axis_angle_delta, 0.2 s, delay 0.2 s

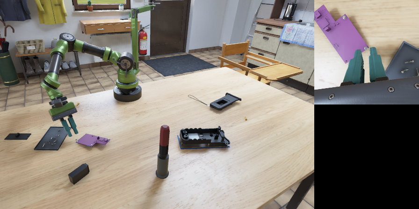R -56 -449 41, 47 -25 -85, -55 -83 -6, 15. Camera 453 -982 584, -22 83 -52, 96 28 3

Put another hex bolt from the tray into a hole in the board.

position: -2.4 0.3 0.8; rotation: 0.37 0.79 0.48 28.4; gripper: 1.2
